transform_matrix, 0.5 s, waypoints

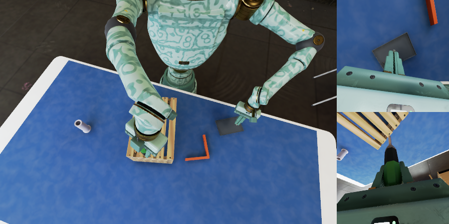R 674 -154 390, 24 -18 -96, 58 81 -1, 34. L 456 303 96, 26 -13 -96, -44 -90 0, 2. Base. Camera 766 -79 910, -40 0 -92, -4 100 2
right matrix: -0.778 0.583 0.235 0.674 0.554 0.813 -0.179 -0.154 -0.296 -0.009 -0.955 0.390; gripper: 0.034
left matrix: 0.859 -0.439 0.264 0.456 -0.420 -0.899 -0.128 0.303 0.294 -0.001 -0.956 0.096; gripper: 0.002
base: 0.000 0.000 0.000

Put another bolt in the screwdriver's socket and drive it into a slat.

right matrix: -0.778 0.582 0.237 0.674 0.553 0.813 -0.180 -0.154 -0.297 -0.009 -0.955 0.392; gripper: 0.024
left matrix: 0.488 -0.822 0.294 0.456 -0.698 -0.569 -0.434 0.268 0.524 0.006 -0.852 0.145; gripper: 0.000
